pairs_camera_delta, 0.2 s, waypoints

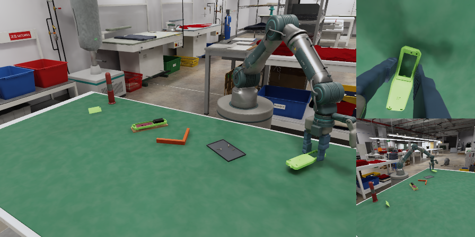R 536 145 946, 8 94 34, 45 27 -85, 41. Base. Camera 588, -2 -90 -43

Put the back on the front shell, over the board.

position x=+1 y=-7 z=-3 rotation rx=+0.1 ry=+0.0 rz=+0.0 grip=-4
